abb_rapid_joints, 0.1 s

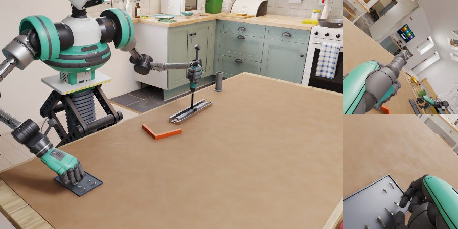R joints 19 61 -16 85 86 -51 -30, 517 -397 23, 0 12 -99, 90 43 5, 1, tips 17 35 106, 18 59 108, 6 44 74, -10 41 66, -21 39 60. L joints -5 37 25 99 129 -75 10, 412 297 224, -14 -99 3, -99 14 -2, 0, tips 65 -95 79, 22 -47 83, 5 -45 82, -11 -39 79, -29 -52 78. Torso joints 236. Base. Camera 1334 -843 658, -60 69 -41, 75 66 1
T_ROB_R: MoveAbsJ [18.5,61.1,-15.8,85.5,86.5,-50.9,-29.6], vmax, fine, tool0;
T_ROB_R: g_MoveTo 0.9;
T_ROB_R: Set_thumb [17.2,35.3,106.4];
T_ROB_R: Set_index [18.3,58.8,108.1];
T_ROB_R: Set_middle [6.4,43.7,73.8];
T_ROB_R: Set_ring [-9.9,40.6,65.5];
T_ROB_R: Set_little [-21.5,39.3,59.5];
T_ROB_L: MoveAbsJ [-5.4,37.0,25.3,99.5,129.0,-74.8,9.9], vmax, fine, tool0;
T_ROB_L: g_MoveTo 0.0;
T_ROB_L: Set_thumb [65.1,-95.4,79.3];
T_ROB_L: Set_index [21.6,-46.9,82.5];
T_ROB_L: Set_middle [4.9,-44.7,82.3];
T_ROB_L: Set_ring [-10.8,-39.0,79.2];
T_ROB_L: Set_little [-29.5,-51.7,78.3];
Set_torso [235.6];
Set_base [0.0,0.0,0.0];

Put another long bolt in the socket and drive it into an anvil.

T_ROB_R: MoveAbsJ [18.7,61.1,-15.9,85.5,86.3,-51.0,-29.4], vmax, fine, tool0;
T_ROB_R: g_MoveTo 1.0;
T_ROB_R: Set_index [18.1,58.9,108.0];
T_ROB_R: Set_middle [6.4,43.8,74.0];
T_ROB_R: Set_ring [-9.9,40.6,64.9];
T_ROB_R: Set_little [-21.3,39.2,59.1];
T_ROB_L: MoveAbsJ [-5.2,36.8,24.9,98.7,129.1,-75.1,9.7], vmax, fine, tool0;
T_ROB_L: Set_thumb [64.4,-95.5,79.7];
T_ROB_L: Set_index [21.7,-46.8,79.2];
T_ROB_L: Set_middle [4.9,-45.3,78.8];
T_ROB_L: Set_ring [-10.9,-39.6,75.7];
T_ROB_L: Set_little [-29.5,-51.4,77.8];
